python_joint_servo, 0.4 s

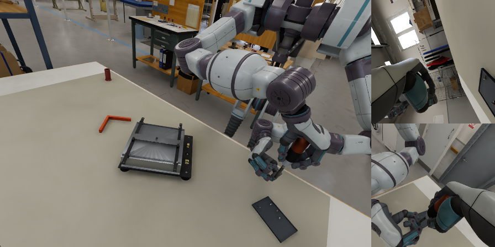R joints 72 10 -73 89 87 -71 -36, 539 248 275, 0 -1 -100, -31 95 -1, 21, tips 21 34 153, 34 78 154, 9 73 154. L joints 30 44 -73 117 -56 -94 23, 538 249 165, 49 86 -15, -86 46 -22, 0, tips 24 -50 133, 28 -65 135, 9 -55 81. Torso joints 569. Base. Camera 1074 167 652, -68 -42 -60, -61 78 15
right.servo_j([1.254, 0.177, -1.281, 1.561, 1.510, -1.237, -0.636])
right.gripper.move(0.021)
right.move_thumb(0.021, 0.034, 0.153)
right.move_index(0.034, 0.078, 0.154)
right.move_middle(0.009, 0.073, 0.154)
left.servo_j([0.520, 0.762, -1.280, 2.039, -0.975, -1.640, 0.409])
left.gripper.move(0.000)
left.move_thumb(0.024, -0.050, 0.133)
left.move_index(0.028, -0.065, 0.135)
left.move_middle(0.009, -0.055, 0.081)
torso.move(0.569)
base.move(0.000, 0.000, 0.000)

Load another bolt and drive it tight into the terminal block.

right.servo_j([1.252, 0.177, -1.281, 1.558, 1.509, -1.236, -0.639])
right.gripper.move(0.006)
right.move_thumb(0.025, 0.057, 0.146)
right.move_index(0.031, 0.061, 0.148)
right.move_middle(0.009, 0.071, 0.153)
left.move_thumb(0.025, -0.052, 0.132)
left.move_index(0.029, -0.063, 0.133)
